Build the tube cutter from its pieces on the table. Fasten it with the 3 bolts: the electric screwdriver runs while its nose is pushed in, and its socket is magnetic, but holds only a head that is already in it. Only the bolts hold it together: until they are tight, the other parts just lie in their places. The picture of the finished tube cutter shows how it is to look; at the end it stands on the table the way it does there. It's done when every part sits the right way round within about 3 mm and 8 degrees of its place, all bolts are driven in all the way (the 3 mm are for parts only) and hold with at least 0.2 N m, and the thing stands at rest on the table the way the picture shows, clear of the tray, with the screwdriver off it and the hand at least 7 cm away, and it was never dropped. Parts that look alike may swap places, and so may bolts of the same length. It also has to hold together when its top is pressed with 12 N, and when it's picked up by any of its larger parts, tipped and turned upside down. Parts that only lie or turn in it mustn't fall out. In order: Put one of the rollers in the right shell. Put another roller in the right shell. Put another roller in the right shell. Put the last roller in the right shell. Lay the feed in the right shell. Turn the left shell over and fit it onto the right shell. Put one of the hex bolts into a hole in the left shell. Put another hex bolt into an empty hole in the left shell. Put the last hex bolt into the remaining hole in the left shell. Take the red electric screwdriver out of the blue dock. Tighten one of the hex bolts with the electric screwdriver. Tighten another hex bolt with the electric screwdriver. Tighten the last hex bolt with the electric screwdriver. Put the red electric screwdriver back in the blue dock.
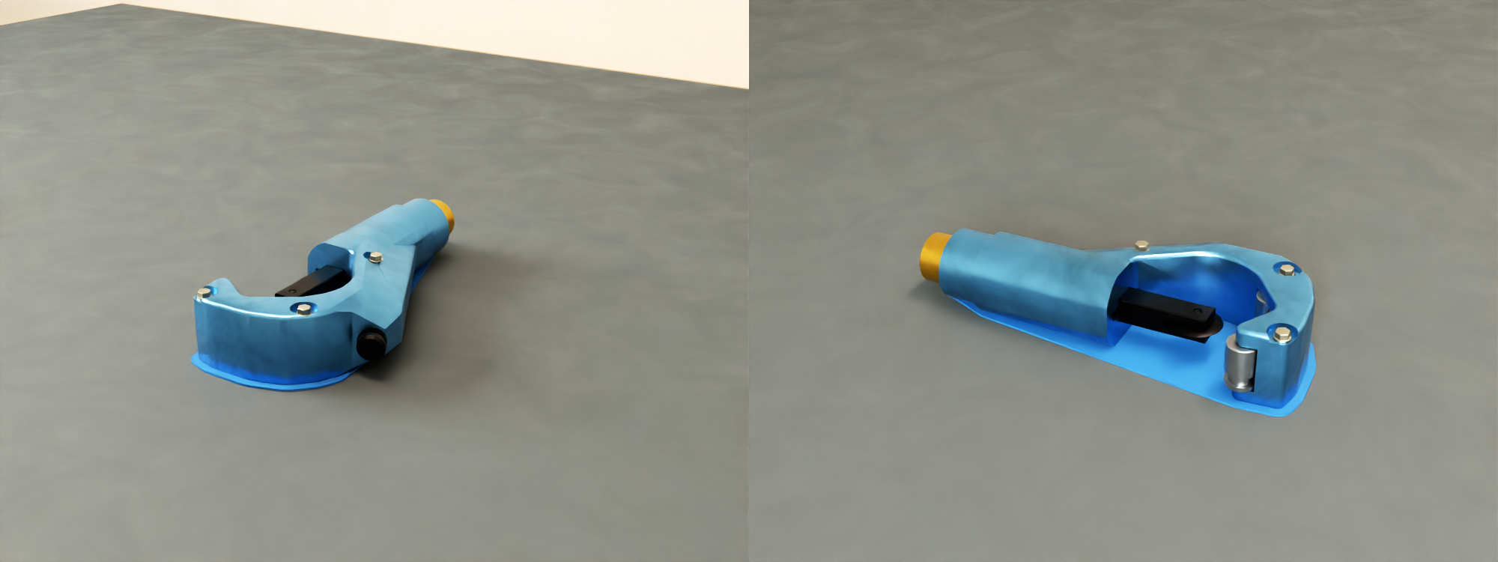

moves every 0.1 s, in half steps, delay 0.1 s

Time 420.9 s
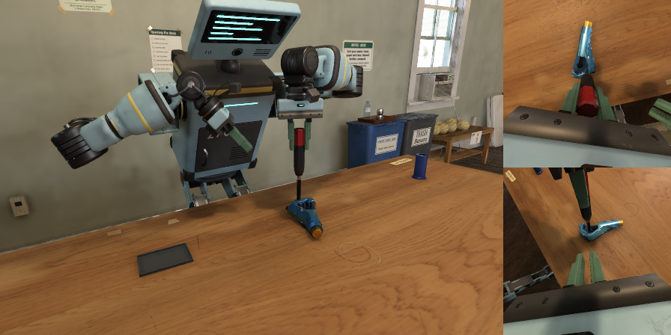C517 R496544439564577504506501400012e391533426 L529545436499600500400499503028e578505495

L502494468
L501496481
L502498491
hold
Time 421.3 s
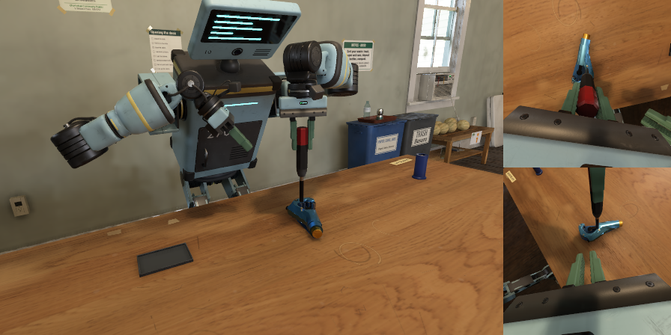C517 R496544439564577504506501400012e391533426 L529544429499600500400499503028e573503492

hold
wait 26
L499498498
L498502494
L498506492
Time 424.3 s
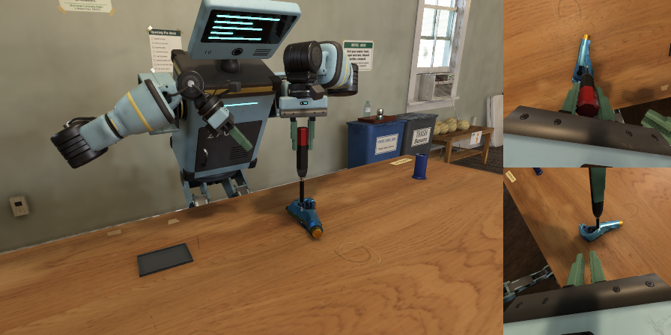C517 R496544439564577504506501400012e391533426 L529544429499600500400499503028e572504492

L500510494
L501510498
L500508500
L500506500
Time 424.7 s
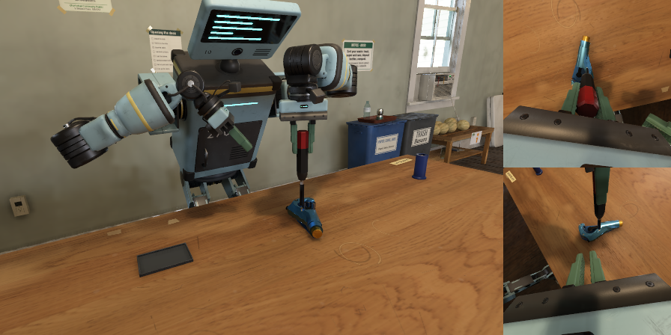C517 R496544439564577504506501400012e391533426 L529546428499600500400499503028e572505491

L500508500
L500508500
L500508500
L500510500
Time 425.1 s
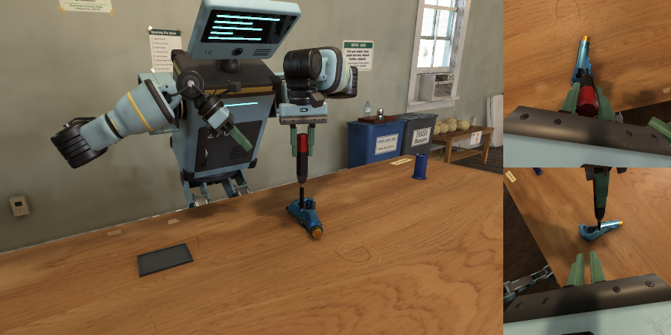C517 R496544439564577504506501400012e391533426 L529548428499600500400499503028e572506491

hold
L500506500
hold
L500508500
hold
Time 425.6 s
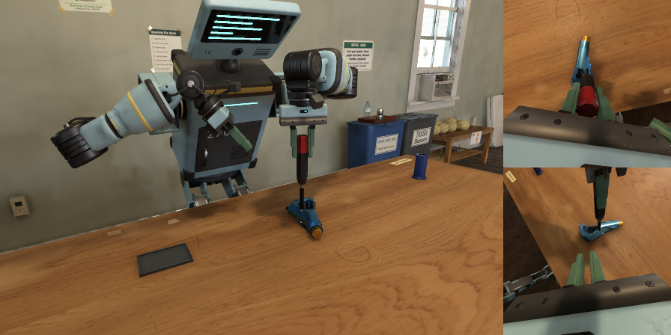C517 R496544439564577504506501400012e391533426 L529548428500600500400500503028e572506491

hold
hold
L500508500
hold
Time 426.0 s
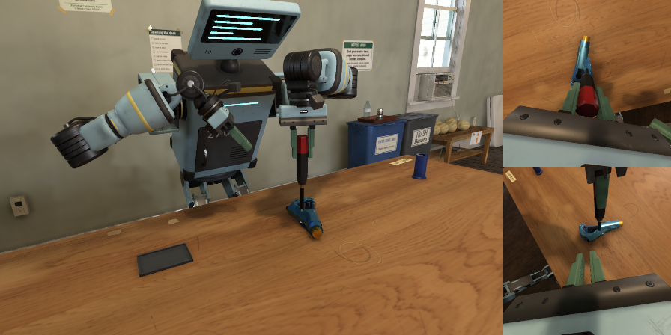C517 R496544439564577504506501400012e391533426 L529549428500600500400500503028e572506491

hold
hold
L500508500
hold
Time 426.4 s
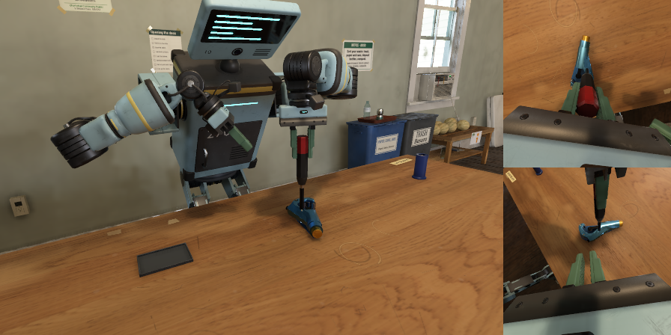C517 R496544439564577504506501400012e391533426 L529549428500600500400500503028e572506491

hold
hold
L500508500
hold
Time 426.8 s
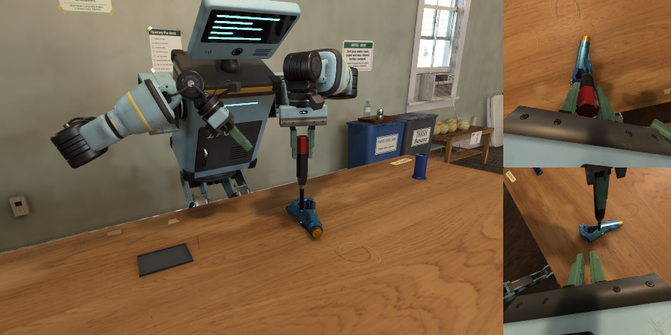C517 R496544439564577504506501400012e391533426 L529549428500600500400500503028e572506491

hold
hold
L500508500
hold
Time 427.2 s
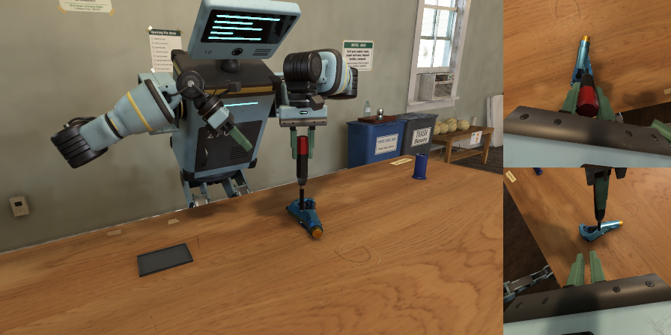C517 R496544439564577504506501400012e391533426 L529549428500600500400500503028e572506491

hold
hold
hold
hold
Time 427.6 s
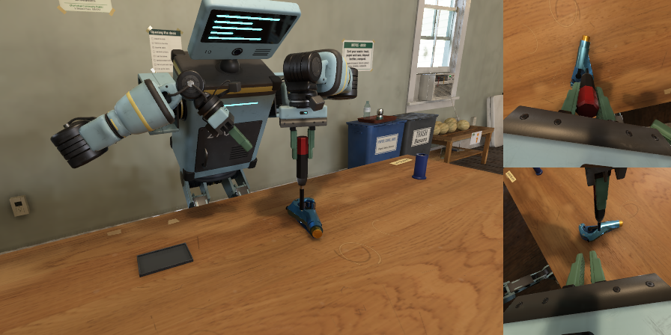C517 R496544439564577504506501400012e391533426 L529549428500600500400500503028e572507491

hold
Le499526498
L500508500
L500510500
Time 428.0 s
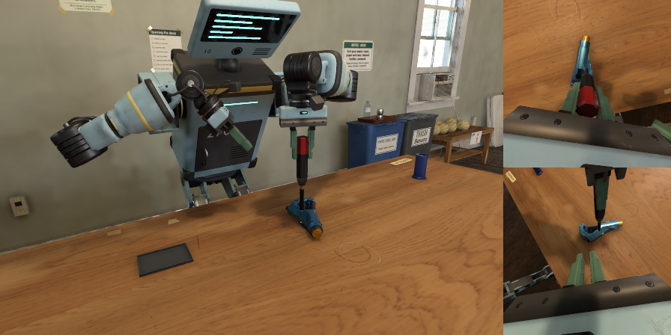C517 R496544439564577504506500400012e391533426 L529549428500600499400500503028e572508491

L500510500
L500510500
hold
hold
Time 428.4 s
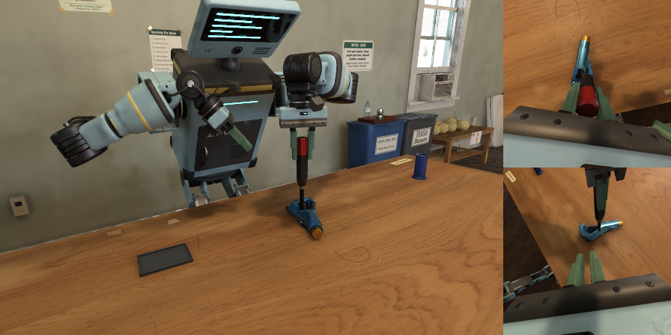C517 R496544439564577504506501400012e391532426 L529550428499600500400499503028e572510491

L500510500
hold
L500510500
L500510500
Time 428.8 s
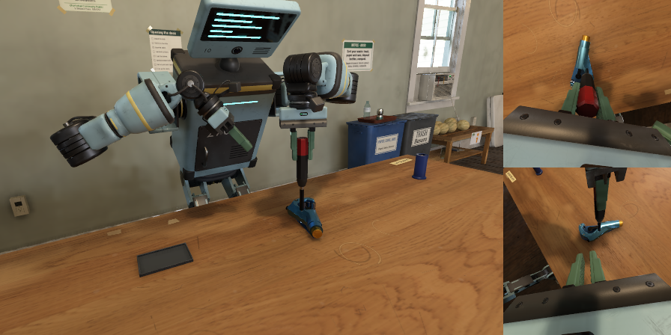C517 R496544439564577504506501400012e391532426 L529550428500600500400500503028e572510491

L500512500
hold
hold
hold
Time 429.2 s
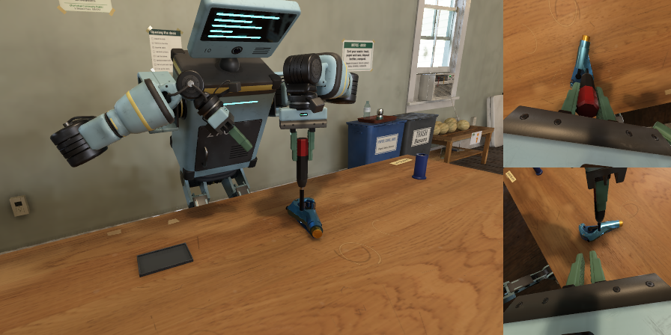C517 R496544439564577504506501400012e391532426 L529550428500600500400500503028e572510491

hold
L500510500
hold
L500512500
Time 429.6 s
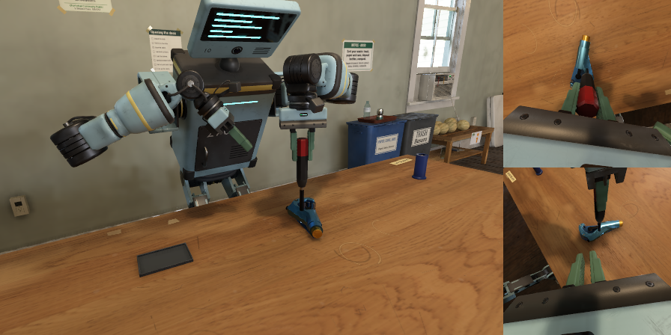C517 R496544439564577504506501400012e391532426 L529550428500600500400500503028e572510491

hold
hold
hold
hold
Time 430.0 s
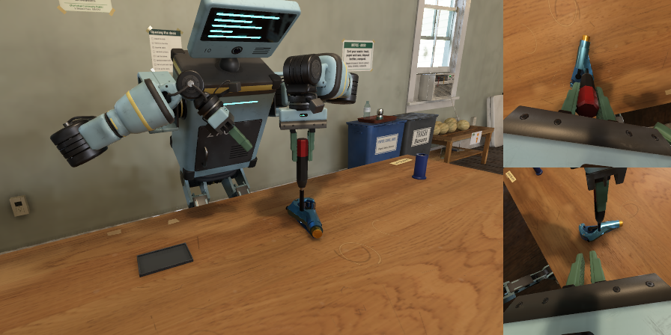C517 R496544439564577504506501400012e391532426 L529551428500600499400500503028e572510491

hold
L500510500
L500512500
hold
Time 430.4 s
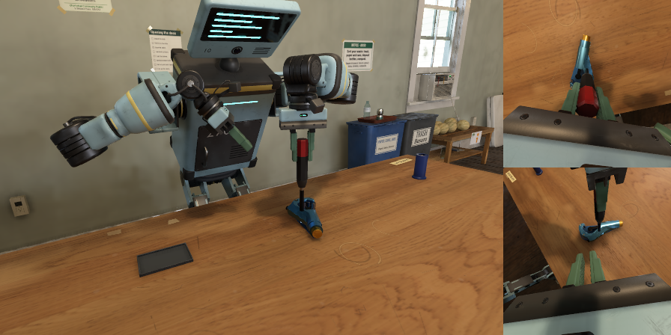C517 R496544439564577504506501400012e391532426 L529551428500600500400500502028e572510491

hold
L500510500
hold
hold
hold
L502512499
hold
hold
L500510500
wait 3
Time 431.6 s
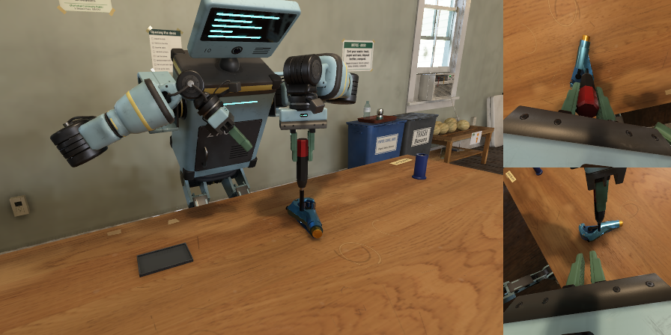C517 R496544439564577504506501400012e391532426 L529551428499600499400499503028e572510491

hold
hold
hold
Le499520498
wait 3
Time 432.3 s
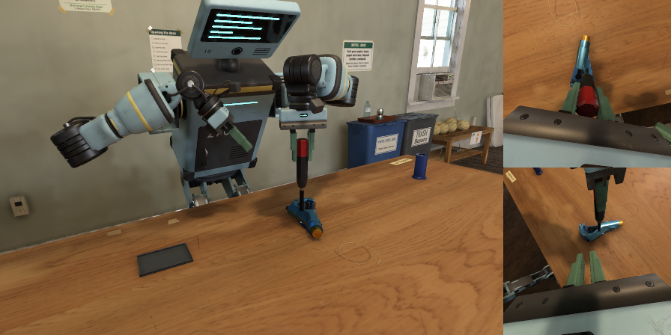C517 R496544439564577504506501400012e391533426 L529551428499600499400500503028e572512490

hold
hold
hold
hold
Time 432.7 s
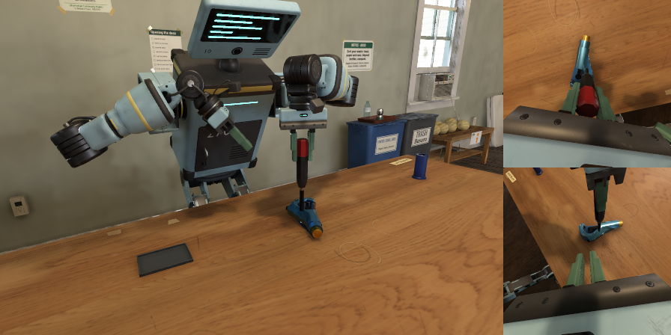C517 R496544439564577504506501400012e391533426 L529551428499600499400499503028e572512490

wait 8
L500508500
L502504499
L502496499
L502488499e500482500
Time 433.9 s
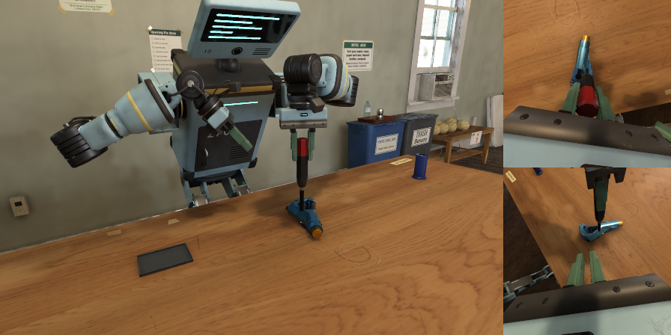C517 R496544439564577504506501400012e391533426 L529550428499600500400499503028e572512490

L504480499e501468504
L513468501
L533460506
L551470513
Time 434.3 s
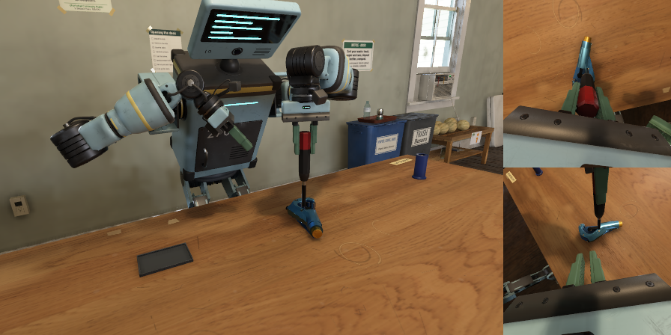C517 R496544439564577504506501400012e391533426 L531546428499600500400499503028e573507491

L571468518e545470537
Re500502500 L587470524e552466548
L595470528
L594474532
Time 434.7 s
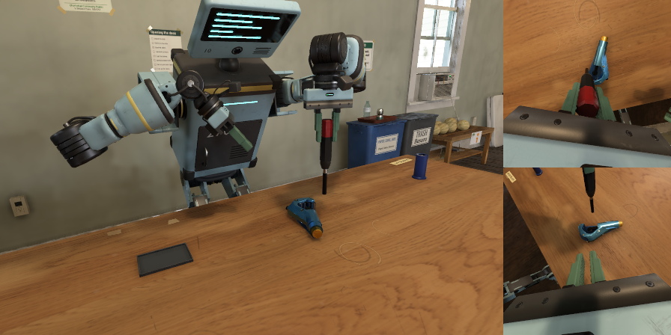C517 R496544439563577504506501400012e391532426 L547539433499600500400499503028e581501498

L589470532498500501500e547482551
L586476533e541474553
L588478534
L589482538
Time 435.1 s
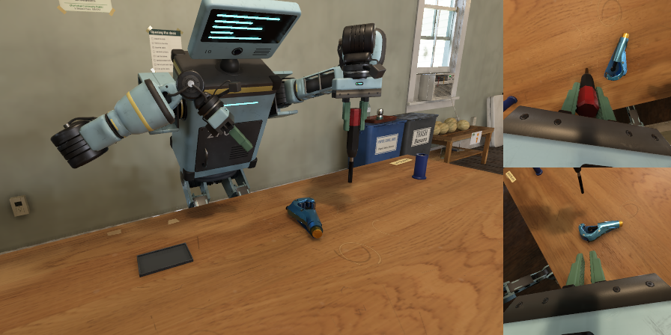C517 R496544439564577504506501400012e391533426 L567534439499600499400499503028e591498509

L593484543
L591486546
L590486548e532496558
L590486550
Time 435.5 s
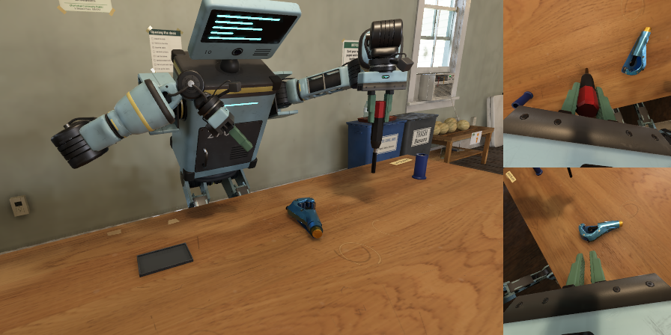C517 R496544439564577504506501400012e391533426 L587531449499600499400499503028e599498521

L587486551
L578490551
L572490551498500499500
L570494551
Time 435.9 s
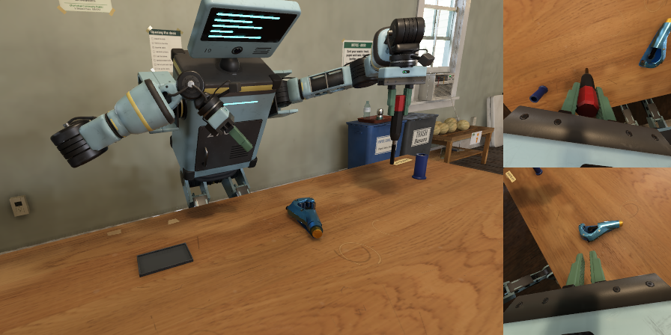C517 R496544439564577504506501400012e391533426 L605529460499600499400499503028e605498532

L573494555
L578492557
L580494563
L578498566
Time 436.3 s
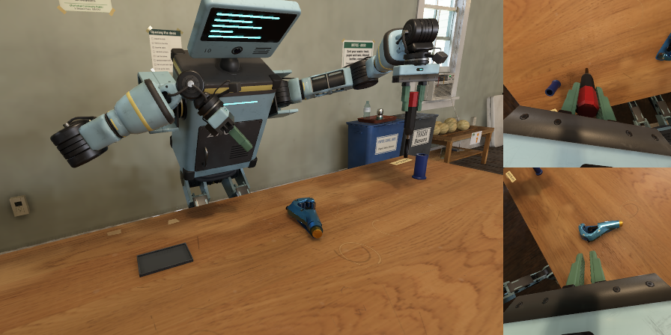C517 R496544439564577504506501400012e391533426 L621528472499600498400499503028e609500543

L579502568
L577502570
L571502570
L562502566
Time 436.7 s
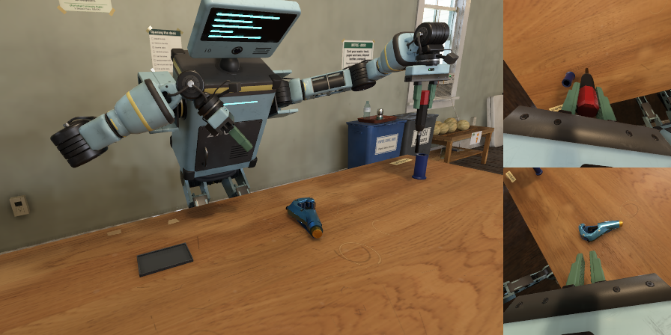C517 R496544439564577504506501400012e391533426 L638528487499600498400499503028e611502553

L558504567
L553504566498500501500
L544504556
L529502540
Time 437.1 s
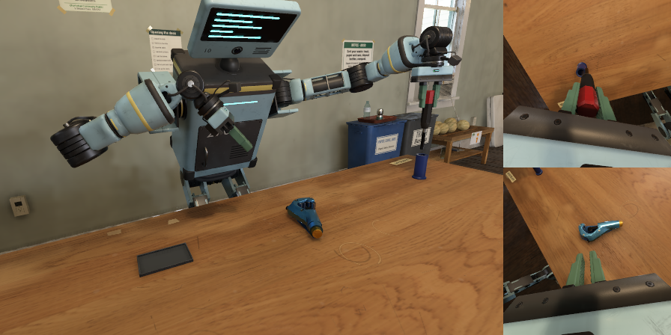C517 R496544439564577504506501400012e391533426 L650529501499600497400499503028e612504562

L514500519
hold
hold
hold
hold
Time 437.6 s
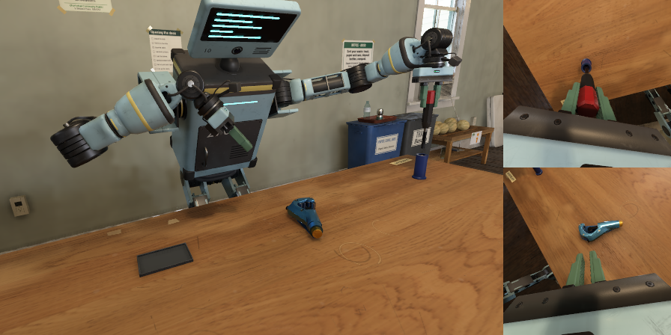C517 R496544439564577504506501400012e391533426 L653530505499600497400499503028e612504565

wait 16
L500500500
L501502502
L501510502
L501522502e499502511
L501534502
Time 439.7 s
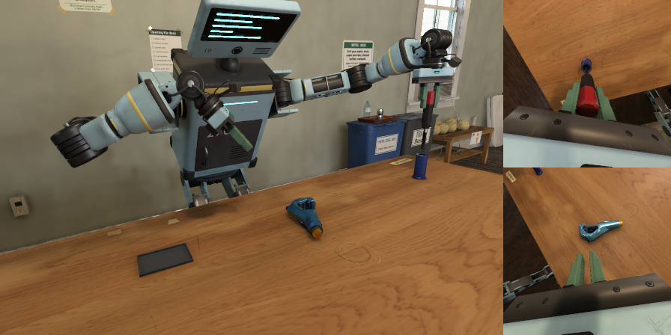C517 R496544439564577504506501400012e391533426 L653531505499600497400499503028e612505565

L502544501
L502552499
L500556500
L498552501
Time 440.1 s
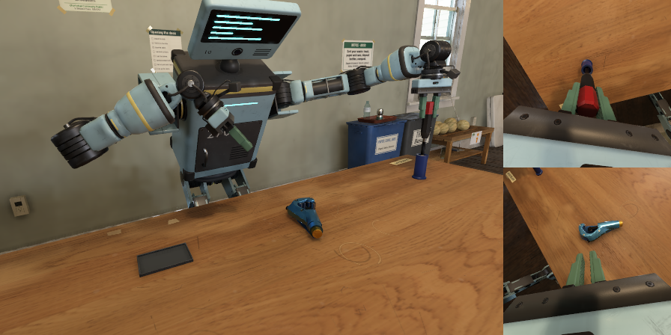C517 R496544439564577504506501400012e391533426 L653541505499600497400499503028e612507568

L496550501
L496544501
L498534501
L501524502
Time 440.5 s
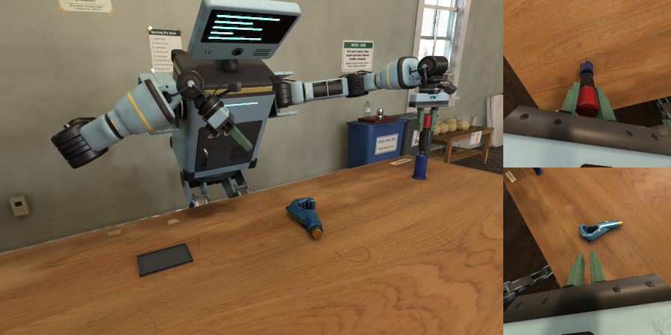C517 R496544439564577504506501400012e391533426 L653552505499600497400499503028e612511571

L500516500
L500510500
L500506500
hold
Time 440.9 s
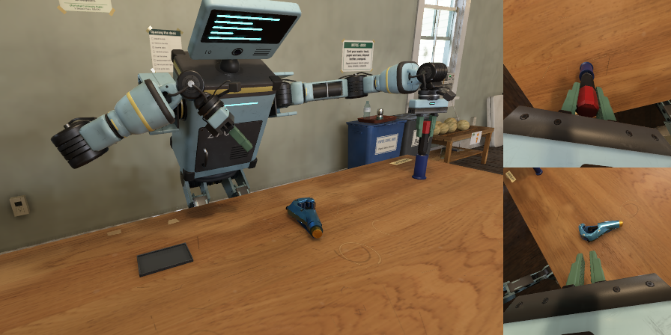C517 R496544439564577504506501400012e391533426 L653556505499600497400499503028e612512571

hold
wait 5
L500498500502500499518
L500500500
hold
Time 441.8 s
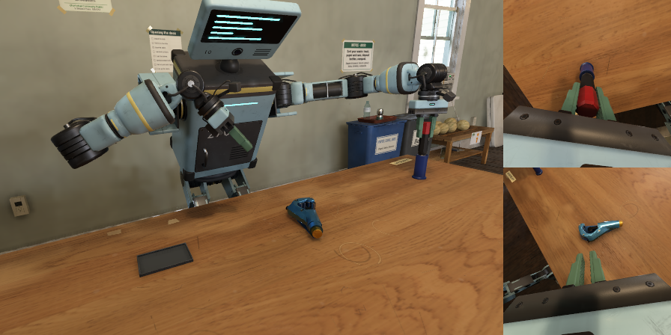C517 R496544439564577504506501400012e391533426 L653556505499600497400500503032e612513571

hold
hold
L500496500
L502490501
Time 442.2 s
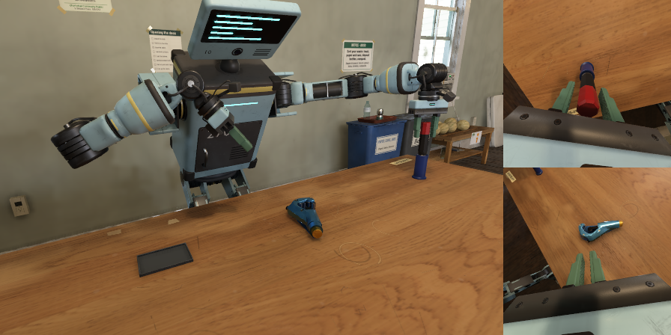C517 R496544439564577504506501400012e391533426 L653556505499600497400500503046e612512571

L502478499
L499468498
L500456500
L502446501
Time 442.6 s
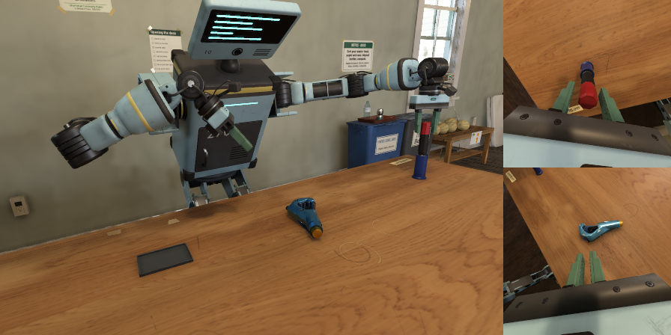C517 R496544439564577504506501400012e391533426 L653551505499600497400500503046e612511570

L502446501
L500456500
L501468502
L501476502
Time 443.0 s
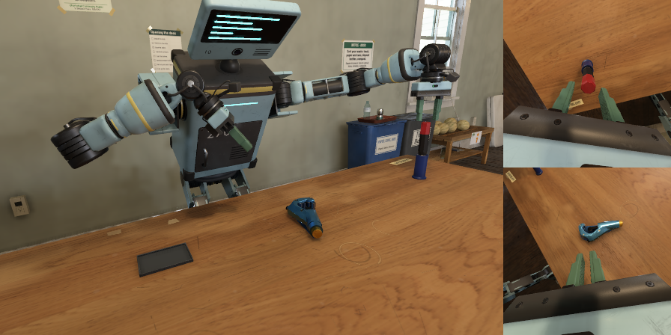C517 R496544439564577504506501400012e391533426 L653541506499600497400499503046e612508568

L500486500e498488501
hold
hold
hold
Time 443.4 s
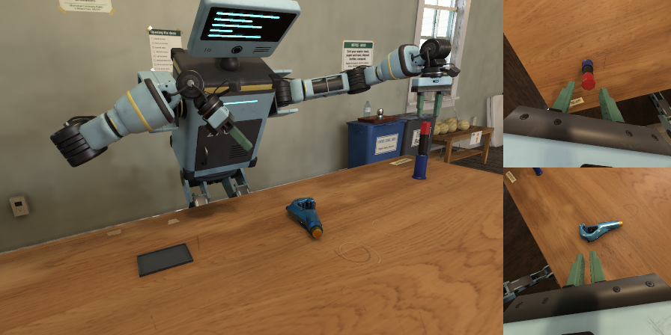C517 R496544439564577504506501400012e391532426 L654538506500600497400500503046e612506568

hold
hold
hold
hold
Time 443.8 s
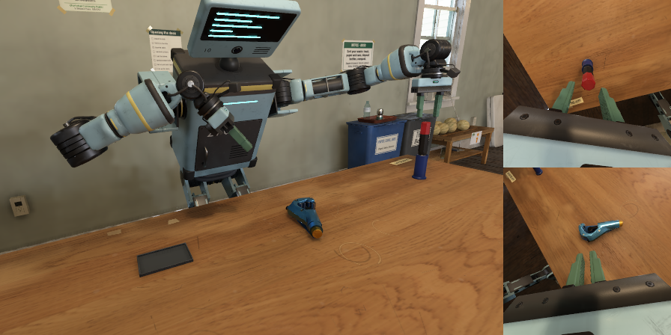C517 R496544439564577504506501400012e391532426 L654538506499600497400500503046e612506568

hold
hold
hold
hold
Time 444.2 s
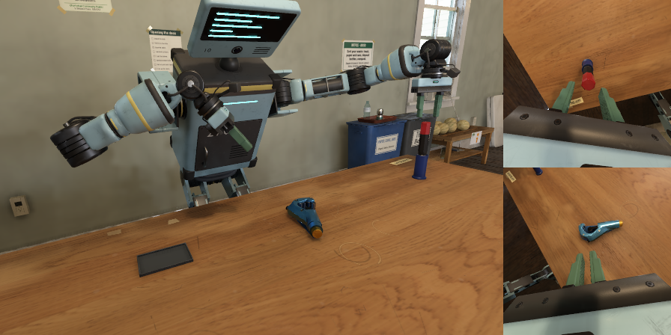C517 R496544439564577504506501400012e391532426 L654538506499600497400500503046e612506568

done
